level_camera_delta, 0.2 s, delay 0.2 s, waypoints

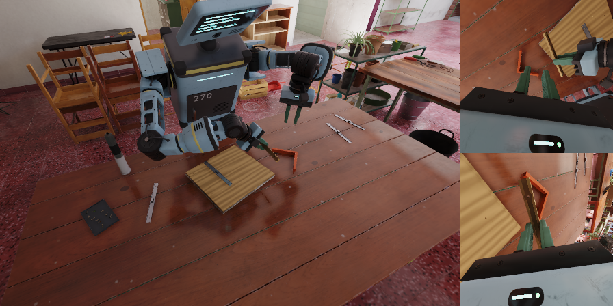R 130 607 740, 64 71 30, 64 -71 29, 15. L 220 460 710, -6 100 -1, -95 -6 29, 24. Base. Camera 766, -2 66 75, 100 3 0

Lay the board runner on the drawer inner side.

R500500500500501500485 L506494500501497493500 B500500500
